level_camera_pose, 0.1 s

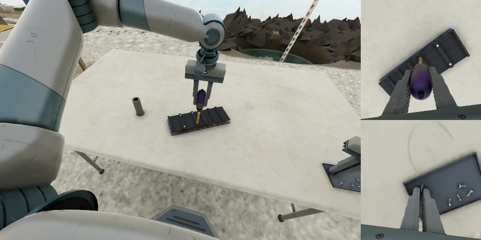R 616 553 195, 0 100 0, 73 0 -69, 6. L 83 393 425, 0 100 1, -97 0 23, 33. Base. Head 14 50. Camera 1331, 0 77 64, 100 0 0
R654638299500600500573500431006 L521598356500600501403500523033 B500500500 E500500

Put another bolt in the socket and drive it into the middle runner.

R654639299500600500573500431008 L521599356500600501403500523000 E499500
